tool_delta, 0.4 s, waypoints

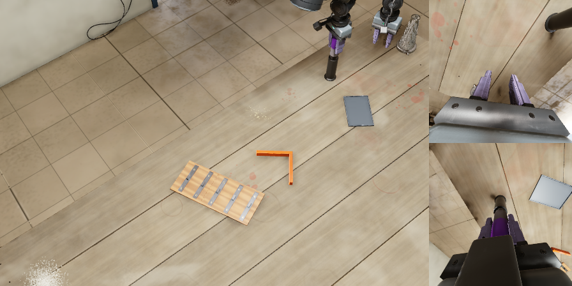R 368 1394 1419, 1 100 1, 45 0 -89, 34. L 559 1426 1468, 0 100 0, -84 0 55, 40. Base. Camera 1563, -6 81 58, 100 7 0

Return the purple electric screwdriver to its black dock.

R500500503499500500521 L500500500
